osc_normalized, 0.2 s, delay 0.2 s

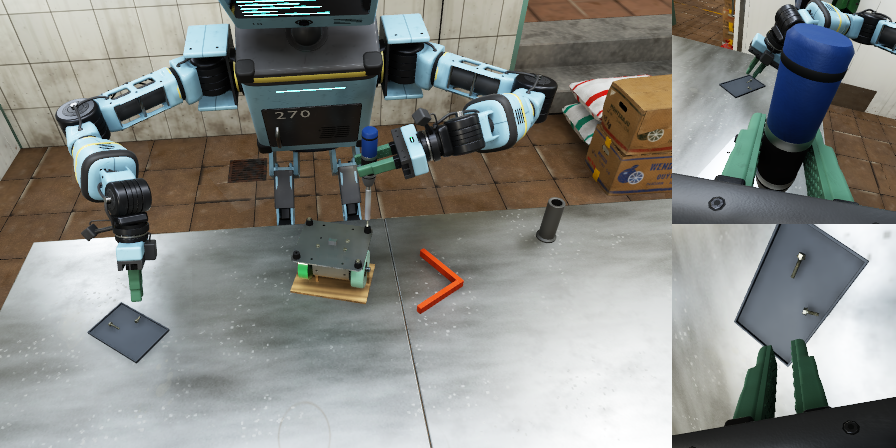R 613 -395 86, 43 -8 -90, -90 -16 -42, 14. L 506 91 301, 3 -97 -25, -100 -3 0, 31. Base. Camera 1383 -7 948, -74 3 -67, 7 100 -3

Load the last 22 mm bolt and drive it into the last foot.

[0.026, -0.092, -0.043, 0.065, 0.133, -0.168, 0.75, 0.000, 0.000, 0.000, 0.000, 0.000, 0.000, 0.99, 0.000, 0.000, 0.000]
